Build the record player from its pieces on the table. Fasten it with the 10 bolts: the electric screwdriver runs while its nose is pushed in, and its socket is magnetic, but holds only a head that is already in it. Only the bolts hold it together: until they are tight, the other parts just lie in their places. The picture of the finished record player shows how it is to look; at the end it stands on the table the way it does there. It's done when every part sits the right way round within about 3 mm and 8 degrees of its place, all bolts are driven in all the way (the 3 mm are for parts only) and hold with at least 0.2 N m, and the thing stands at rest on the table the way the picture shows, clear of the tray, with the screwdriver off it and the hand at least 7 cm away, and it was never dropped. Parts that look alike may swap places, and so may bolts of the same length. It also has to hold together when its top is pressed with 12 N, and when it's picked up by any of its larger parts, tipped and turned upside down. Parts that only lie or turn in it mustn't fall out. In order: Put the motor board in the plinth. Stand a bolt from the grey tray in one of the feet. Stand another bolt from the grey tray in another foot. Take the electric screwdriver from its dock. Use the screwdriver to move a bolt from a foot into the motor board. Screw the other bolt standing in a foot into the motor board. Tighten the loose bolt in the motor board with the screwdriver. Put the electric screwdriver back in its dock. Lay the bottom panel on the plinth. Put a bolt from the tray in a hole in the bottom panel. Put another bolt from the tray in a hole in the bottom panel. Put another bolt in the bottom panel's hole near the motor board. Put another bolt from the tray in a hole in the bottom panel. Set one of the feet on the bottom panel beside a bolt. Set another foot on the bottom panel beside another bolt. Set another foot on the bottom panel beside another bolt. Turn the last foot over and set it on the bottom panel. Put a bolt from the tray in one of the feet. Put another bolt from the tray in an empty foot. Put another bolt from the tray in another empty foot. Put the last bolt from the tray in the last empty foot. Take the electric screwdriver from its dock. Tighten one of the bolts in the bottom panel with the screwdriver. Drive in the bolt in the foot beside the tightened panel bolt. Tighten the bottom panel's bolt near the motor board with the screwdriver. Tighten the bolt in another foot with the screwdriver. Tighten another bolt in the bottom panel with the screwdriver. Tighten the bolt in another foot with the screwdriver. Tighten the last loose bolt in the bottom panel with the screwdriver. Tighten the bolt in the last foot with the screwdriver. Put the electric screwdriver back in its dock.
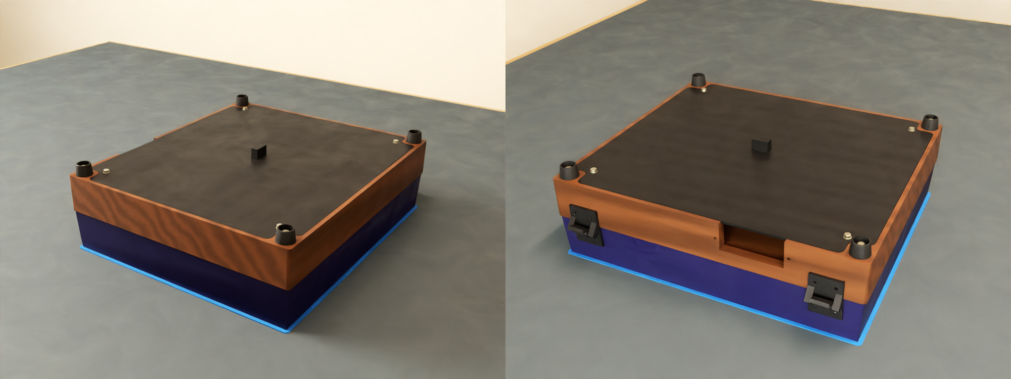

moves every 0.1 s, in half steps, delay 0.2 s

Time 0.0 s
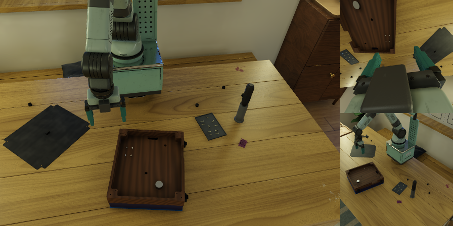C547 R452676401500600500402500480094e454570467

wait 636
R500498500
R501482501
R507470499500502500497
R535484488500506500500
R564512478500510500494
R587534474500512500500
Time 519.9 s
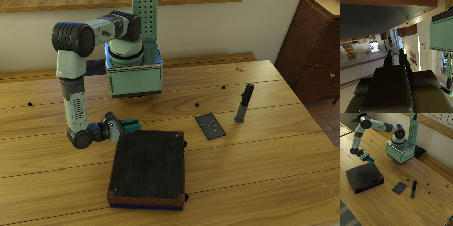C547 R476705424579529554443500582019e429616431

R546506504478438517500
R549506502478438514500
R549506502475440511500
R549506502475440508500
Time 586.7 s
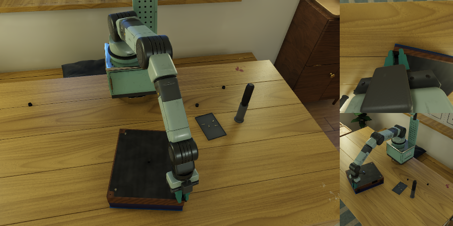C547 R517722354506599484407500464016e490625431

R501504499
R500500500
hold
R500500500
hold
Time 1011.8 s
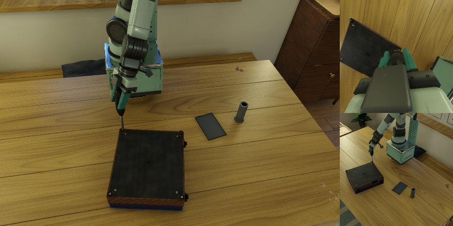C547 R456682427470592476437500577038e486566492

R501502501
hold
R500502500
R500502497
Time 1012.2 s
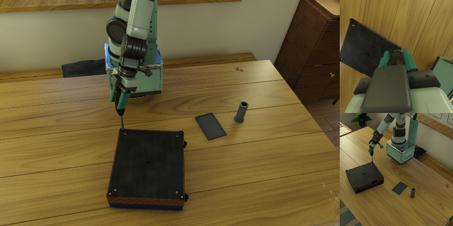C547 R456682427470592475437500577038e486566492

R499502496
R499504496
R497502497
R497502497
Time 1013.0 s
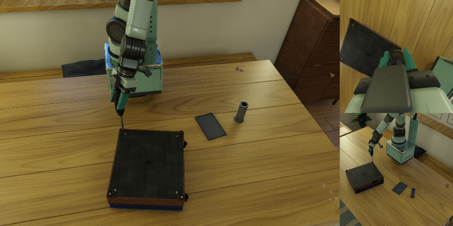C547 R455682427471593476437500577038e485566492

hold
R499502499
R496502498
R494502500
hold
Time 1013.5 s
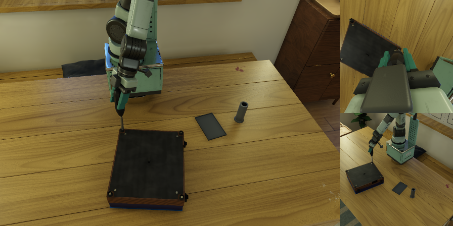C547 R455682427471593476437500577038e485566492

R496504501
hold
R500502503
R501502501
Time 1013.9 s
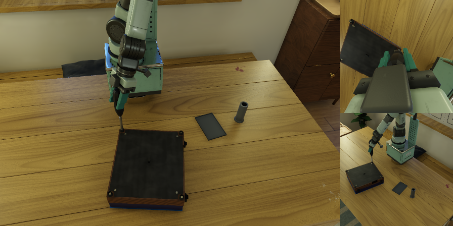C547 R455682427471593475437501577038e485565492

hold
hold
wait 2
R501502504
R500502506
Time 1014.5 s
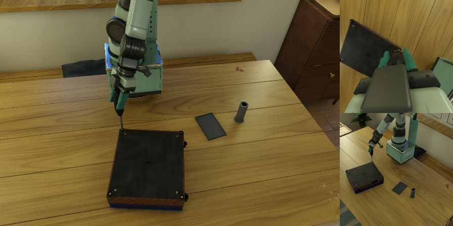C547 R455682427471592475437501577038e485566492

R501504507
R501504507
hold
R500502503
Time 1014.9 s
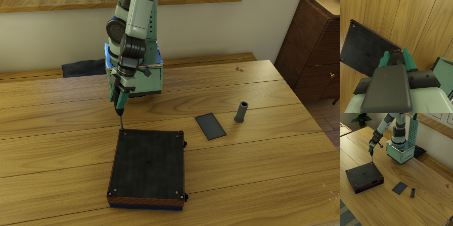C547 R455682427471592474437502577038e485565493

hold
hold
R501504501
hold
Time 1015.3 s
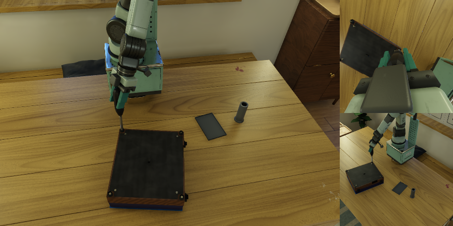C547 R455682427471592474436501577038e485565493

R501502504
hold
hold
R500504503
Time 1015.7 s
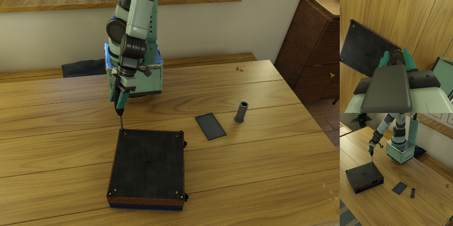C547 R455682427471592474436501577038e486566493

hold
hold
R503502503
hold
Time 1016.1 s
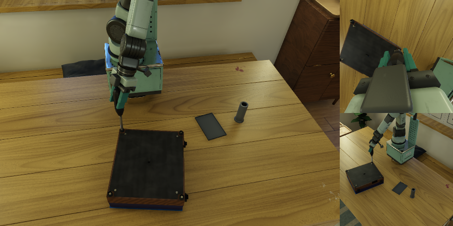C547 R455682427471592474436502577038e485565493

hold
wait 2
R501504504
R505504506
hold
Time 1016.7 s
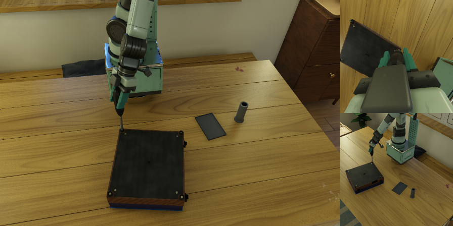C547 R455682427470592474436501577038e486566493

R501502504
R497502503
hold
R500504503503502500500
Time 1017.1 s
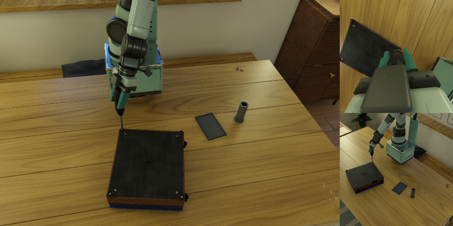C547 R455682428470592474436501577038e486566493

hold
R503502503
hold
hold
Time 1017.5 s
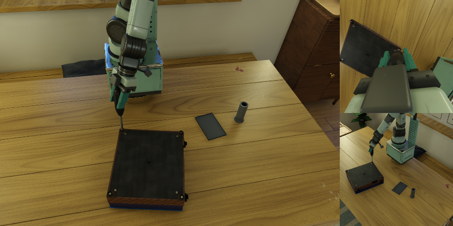C547 R455682428470592474437502578038e486566493

R501504501
hold
hold
R504502504
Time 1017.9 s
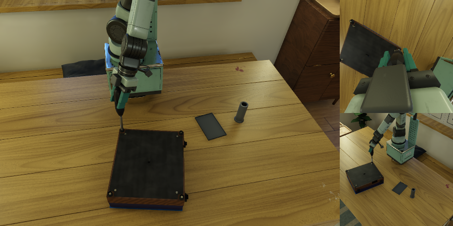C547 R455682427470592475437501578038e486566493

hold
R507504505
R507502502
R504502502
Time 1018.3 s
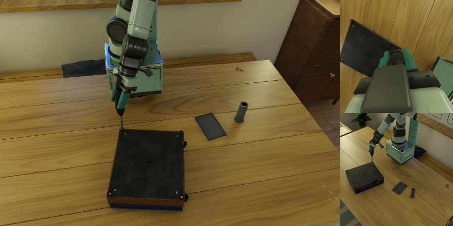C547 R456682428470592474437501578038e487566493

R500502503
R500504503
hold
hold
